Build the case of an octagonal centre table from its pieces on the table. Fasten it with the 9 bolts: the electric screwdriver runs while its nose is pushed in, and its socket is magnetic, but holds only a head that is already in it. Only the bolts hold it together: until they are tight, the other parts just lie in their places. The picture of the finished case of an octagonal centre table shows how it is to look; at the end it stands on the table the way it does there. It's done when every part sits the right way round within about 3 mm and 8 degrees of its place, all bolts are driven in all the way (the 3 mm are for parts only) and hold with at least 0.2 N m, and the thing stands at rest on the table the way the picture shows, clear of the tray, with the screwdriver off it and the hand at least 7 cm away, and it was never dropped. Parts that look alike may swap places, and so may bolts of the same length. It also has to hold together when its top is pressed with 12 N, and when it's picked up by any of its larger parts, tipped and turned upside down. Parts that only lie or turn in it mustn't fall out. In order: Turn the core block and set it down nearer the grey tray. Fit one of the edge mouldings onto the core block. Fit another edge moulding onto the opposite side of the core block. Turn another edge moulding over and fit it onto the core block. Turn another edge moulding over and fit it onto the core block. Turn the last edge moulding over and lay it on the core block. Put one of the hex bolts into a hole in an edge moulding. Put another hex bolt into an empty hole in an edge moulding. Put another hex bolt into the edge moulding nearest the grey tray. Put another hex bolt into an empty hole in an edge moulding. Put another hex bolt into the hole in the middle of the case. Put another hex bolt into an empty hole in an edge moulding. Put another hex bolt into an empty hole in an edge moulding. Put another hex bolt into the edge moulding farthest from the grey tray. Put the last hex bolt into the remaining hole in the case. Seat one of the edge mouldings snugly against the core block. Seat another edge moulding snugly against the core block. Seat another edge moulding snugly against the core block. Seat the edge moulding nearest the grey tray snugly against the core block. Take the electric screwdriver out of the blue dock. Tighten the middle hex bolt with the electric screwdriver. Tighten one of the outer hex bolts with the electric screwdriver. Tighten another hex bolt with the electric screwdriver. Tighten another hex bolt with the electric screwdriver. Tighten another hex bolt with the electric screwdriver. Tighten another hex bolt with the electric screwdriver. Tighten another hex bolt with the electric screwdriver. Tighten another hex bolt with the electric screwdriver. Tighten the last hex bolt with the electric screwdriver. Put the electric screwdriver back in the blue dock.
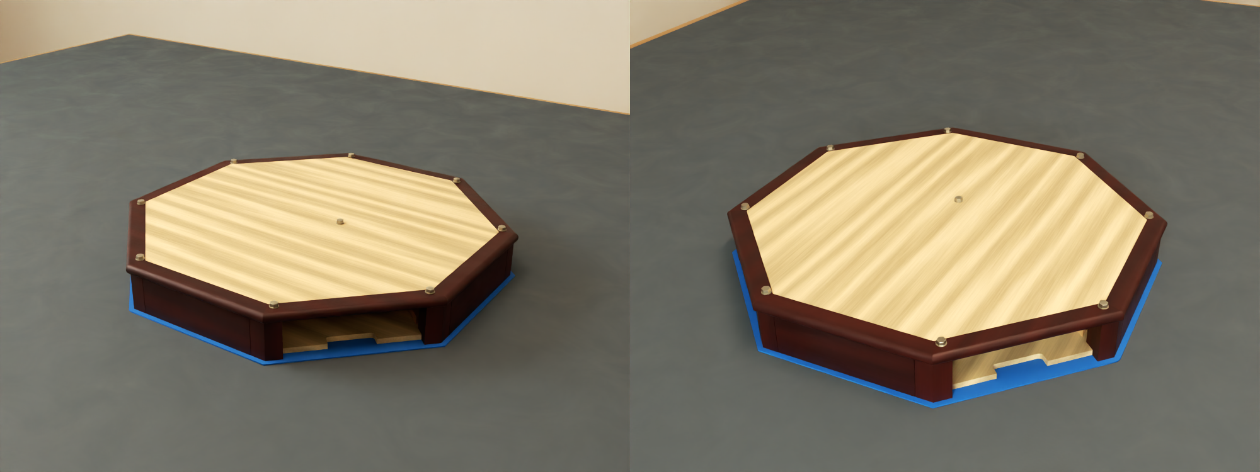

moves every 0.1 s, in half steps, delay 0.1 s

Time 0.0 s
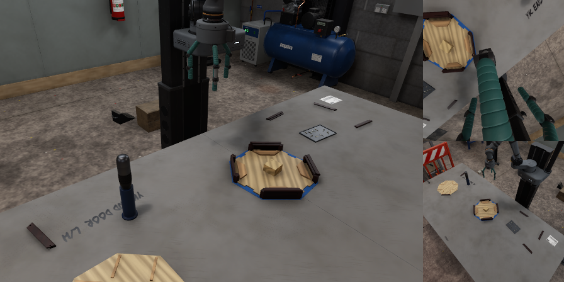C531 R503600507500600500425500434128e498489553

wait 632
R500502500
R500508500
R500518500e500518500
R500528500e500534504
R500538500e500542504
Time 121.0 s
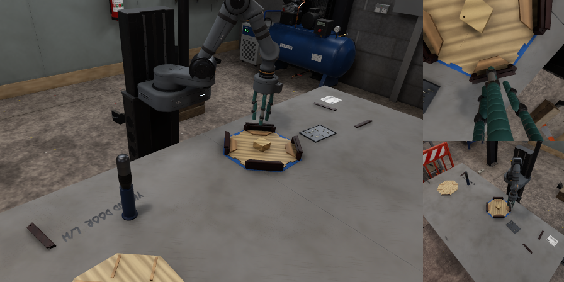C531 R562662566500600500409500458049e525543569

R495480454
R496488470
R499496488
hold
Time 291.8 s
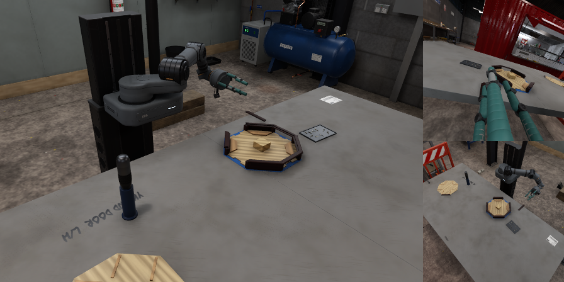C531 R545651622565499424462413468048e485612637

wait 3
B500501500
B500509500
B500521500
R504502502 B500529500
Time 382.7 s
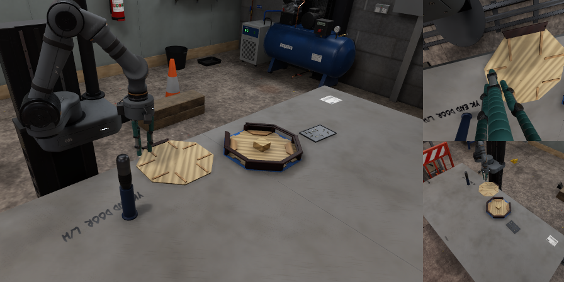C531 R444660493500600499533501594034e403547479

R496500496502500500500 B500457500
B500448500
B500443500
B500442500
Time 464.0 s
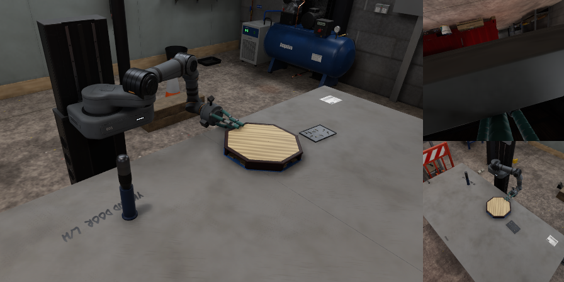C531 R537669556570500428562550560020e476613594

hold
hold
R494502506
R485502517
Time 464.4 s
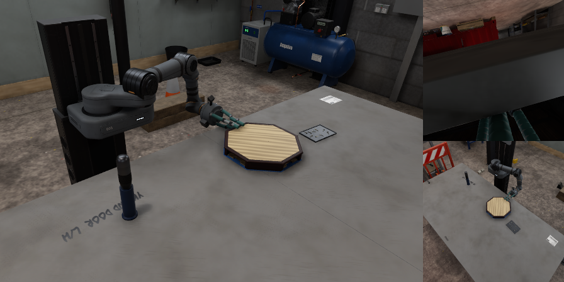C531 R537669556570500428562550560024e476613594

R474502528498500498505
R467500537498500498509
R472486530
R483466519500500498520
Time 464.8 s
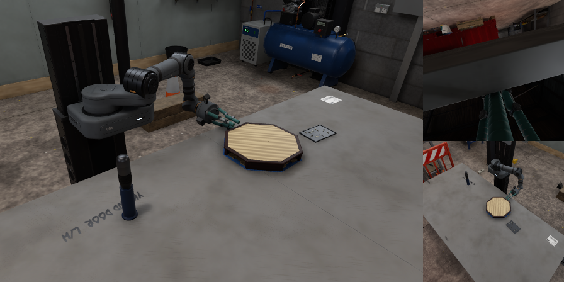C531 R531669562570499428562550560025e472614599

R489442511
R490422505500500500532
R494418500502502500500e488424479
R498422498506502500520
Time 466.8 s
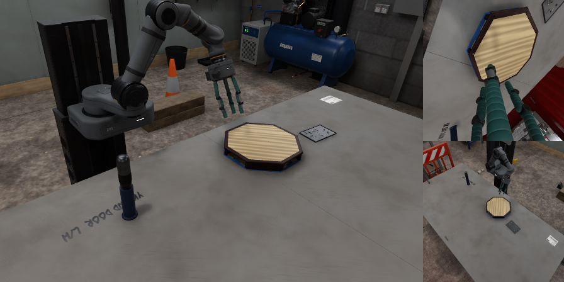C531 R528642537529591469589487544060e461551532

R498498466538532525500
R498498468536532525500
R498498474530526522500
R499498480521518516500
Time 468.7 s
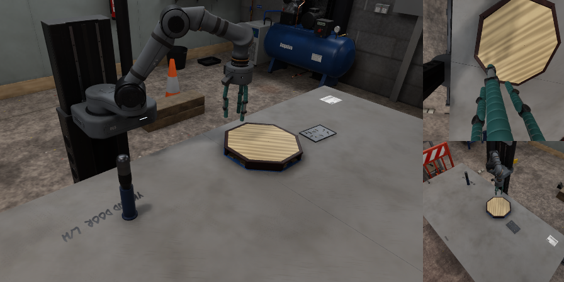C531 R531641531500600500599500513060e473554520

B500535500
B500541500
B500546500
B500551500
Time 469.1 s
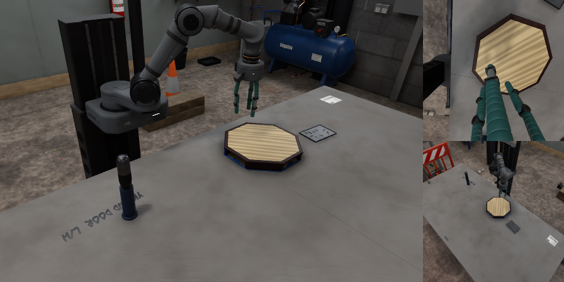C531 R543641542500600500599500513060e484554529

B500556500
B500560500
B501563500
B501566500
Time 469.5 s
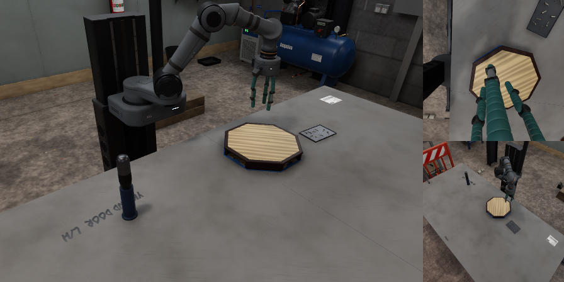C531 R562641558500600500599500513060e502554545

B500568500
B500570500
B500572500
B500572500
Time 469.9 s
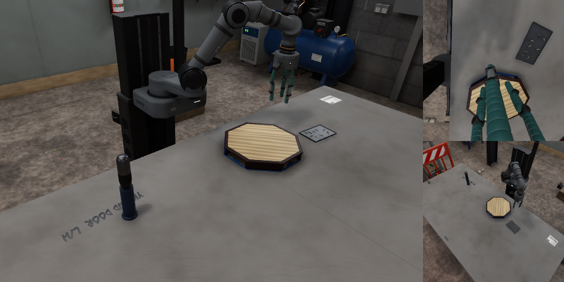C531 R585641578500600500599500513060e525554565

B500572500
B500571500
B500570500
B500568500
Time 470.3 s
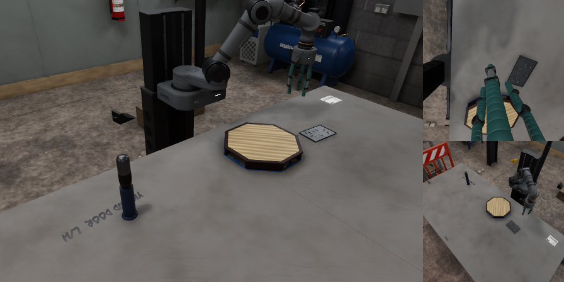C531 R609641599500600500599500513060e549554586

B501565500
B501561500
B500558500
B500554500
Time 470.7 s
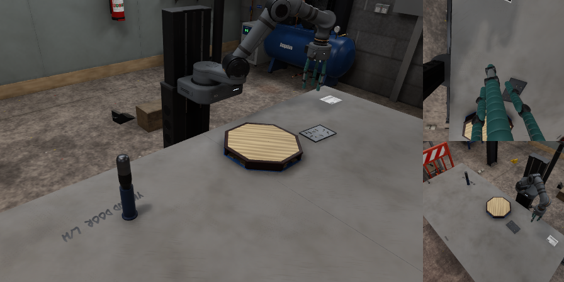C531 R630641617500600500599500513060e571554604

B500549500
B500544500
B500539499
B500533499
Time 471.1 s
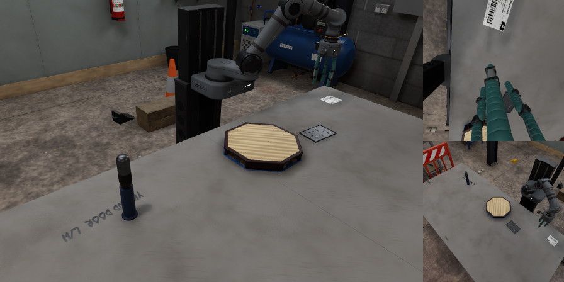C531 R646641631500600500599500513060e588554619

B500526500
B500520501
B500513500
B500507500
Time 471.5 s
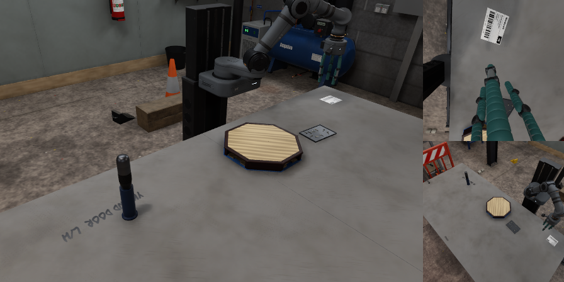C531 R654641638500600500599500513060e597554627

hold
hold
hold
hold
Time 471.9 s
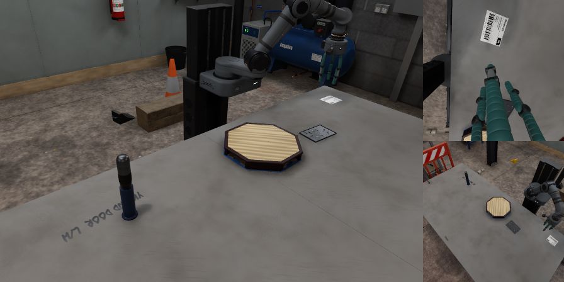C531 R654641639500600500599500513060e598554628

hold
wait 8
R497502492500510500504
R490506479500530500500
R483510459500554500500
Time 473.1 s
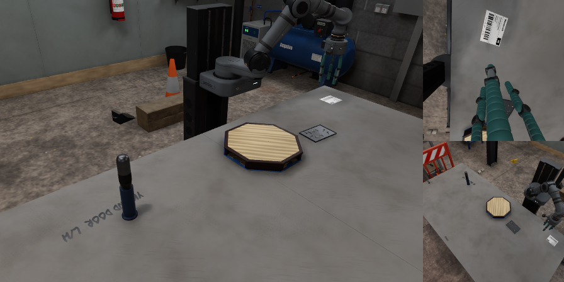C531 R654641638500600500599500510061e598554628

R476514444500574500500
R473516436500586500503
R473516432500590500500
R475516432500592500500
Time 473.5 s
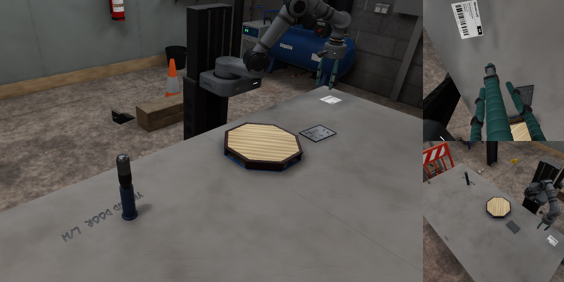C531 R650644627500600500591500459068e593552622

R475516432500592500500
R473516434500592500505
R471516434500592500500
R471514432500592500503
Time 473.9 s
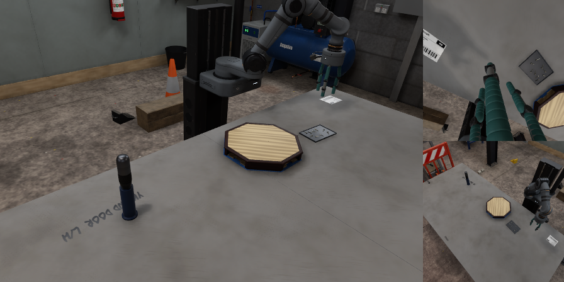C531 R644647612500600500543500410073e589551614

R471516432500592500500
R473518432500592500500
R473518432500592500503
R473516432500590500506
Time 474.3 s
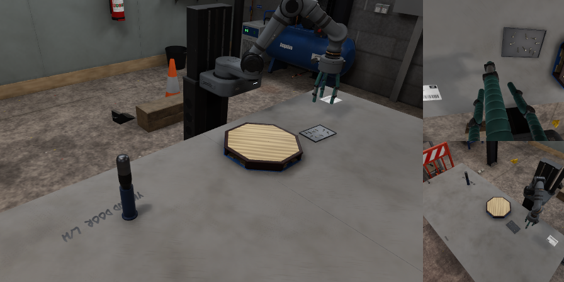C531 R637651597500600500474500403076e586551607

R471516432500590500500
R471518432498592500500
R471518432498592502500
R473516432500592500505
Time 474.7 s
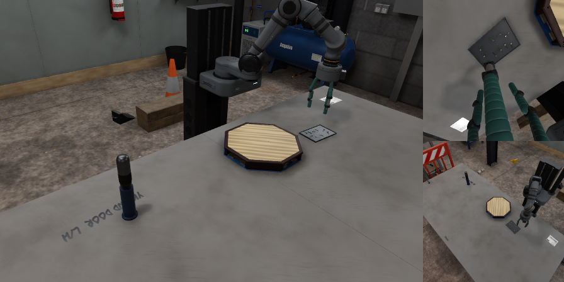C531 R631655583500600500418500443082e584551601

R473516432500592500500
R473516434498588500503
R475516438498584500500
R480518451498568500500
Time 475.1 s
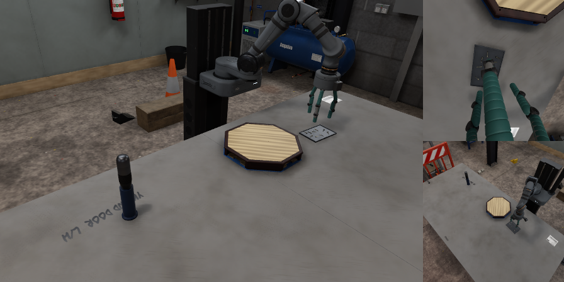C531 R625659568500600501400499509090e583553593

R490522473498540500500
R497520490498516500500
R500510498
hold
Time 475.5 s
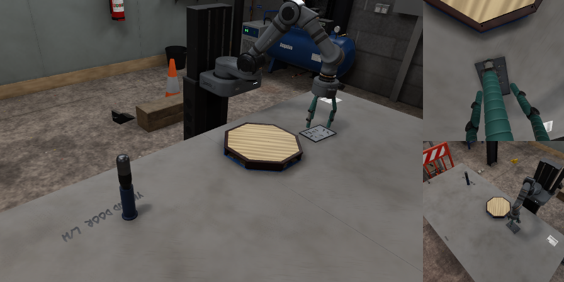C531 R622663561499600500409499542090e584555589

hold
hold
hold
hold
hold
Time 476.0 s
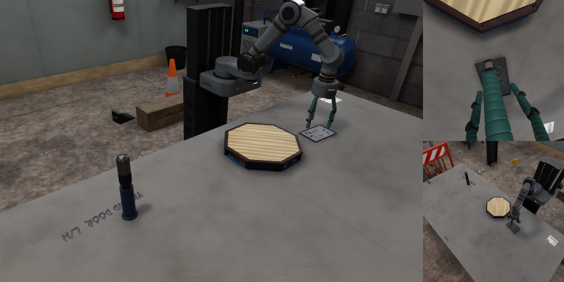C531 R622663561500600500409500542090e584555589

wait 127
R500498500500502500496
R504492502500508500500
R506490502500518500486
R506498502500532500500
R506508502500544500481
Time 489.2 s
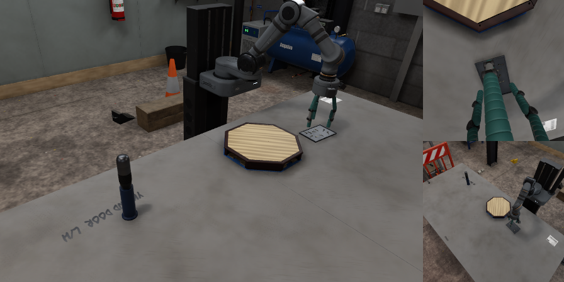C531 R623662561500600500412500548080e584554589

R508512501500548500500
R508512503500548500482
R506510502500548500500
R506510502500548500482
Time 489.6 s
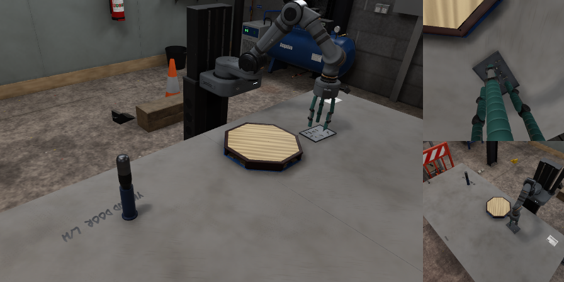C531 R625664561500600500434500575055e586555590

R508510501500548500500
R508510501500548500481
R506510502500548500500
R506510502500546500482
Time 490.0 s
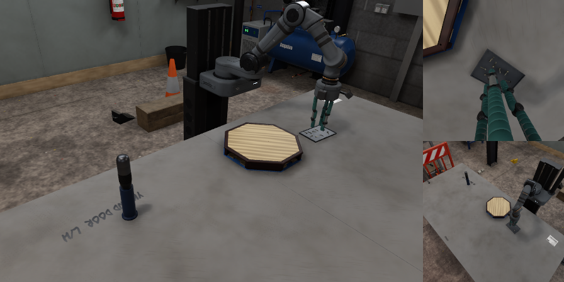C531 R626666561499600500466499594031e589557590

R506510502498546500500
R506514502498540500493
R504520502500524500500
R502522500500510500500
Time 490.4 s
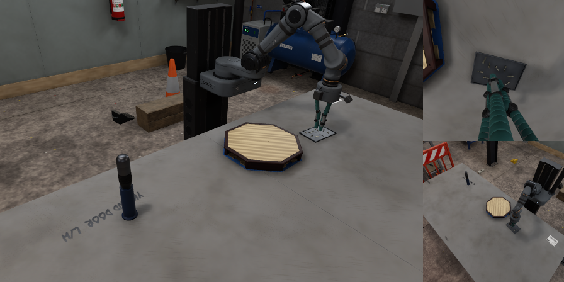C531 R628669562499600500500500600011e592558590

hold
hold
hold
hold
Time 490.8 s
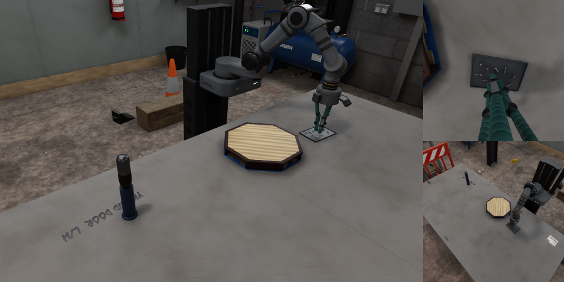C531 R628671562499600500504500600011e593559589

hold
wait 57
R504506498
R512514493
R513520491
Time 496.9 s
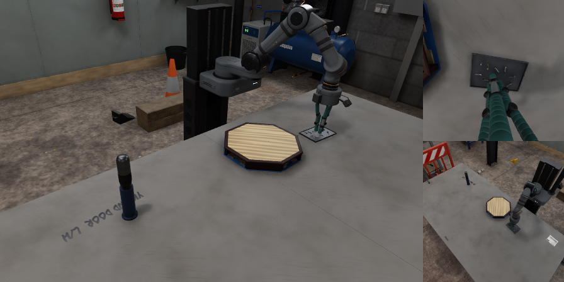C531 R628672562499600500504500600011e593559589

R510518493
R502514498
R500510500
R500508500
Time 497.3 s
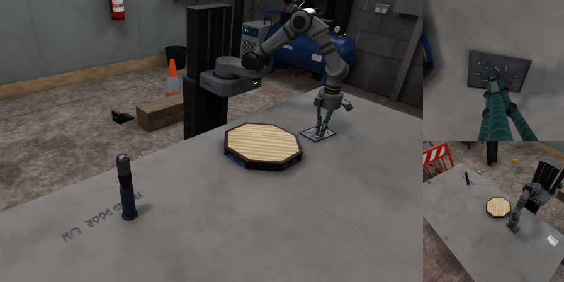C531 R630676560499600500504500600011e596562587

hold
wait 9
R500506498500500500495
R500506498500500500495
R500506498500500502495
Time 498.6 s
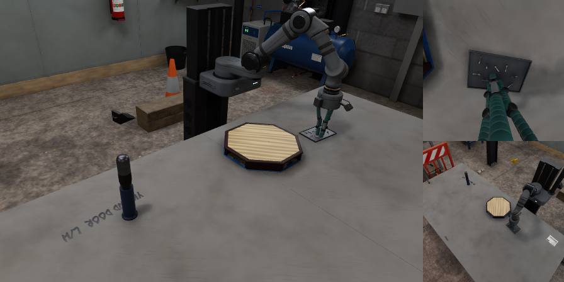C531 R630676560500600500504500600011e596562587

R500504500
R500504500500500500500
hold
hold
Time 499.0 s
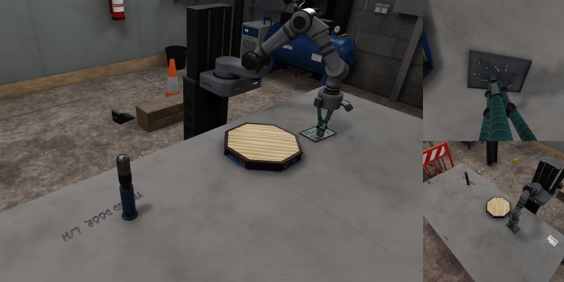C531 R630676560500600500504500600005e596562587

hold
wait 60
R500496500500504500500
R502486500500510500500
R504486498500534500500
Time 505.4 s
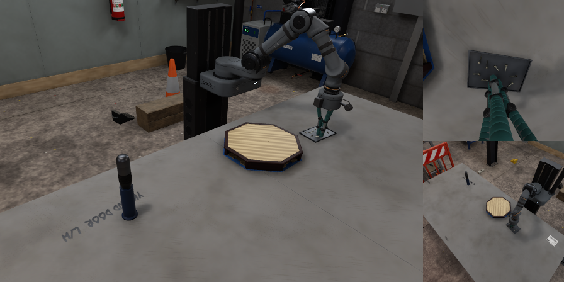C531 R630675560500600500506500600005e596562587

R506494494500558500500
R506504494500550502500
R504508498500530502500
R502508500500514500500
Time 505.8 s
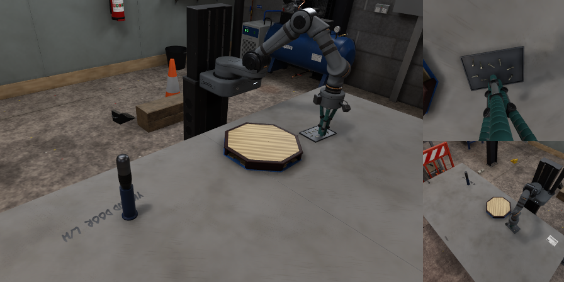C531 R631675559499600500538500592006e596562588

R502508498
R502506498
R502504498500500500506
hold
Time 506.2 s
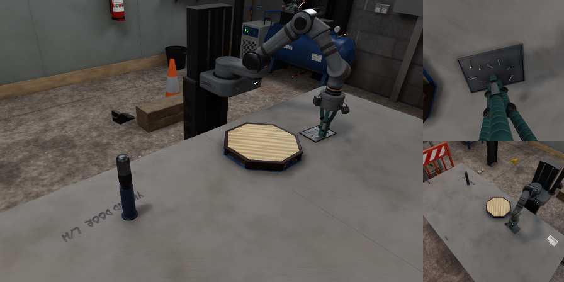C531 R632676559499600500542500591005e597563587

hold
R502504500500498500497
hold
R500504498500500500500
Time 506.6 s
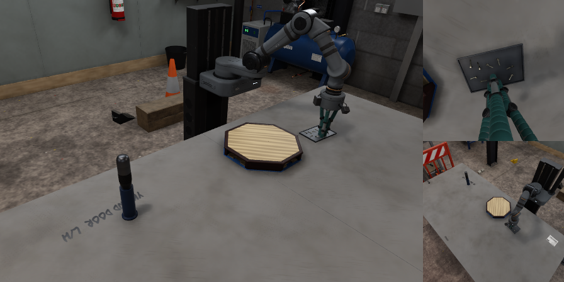C531 R632676559500600500542500591007e597563587

R502502498
hold
R502502496
hold
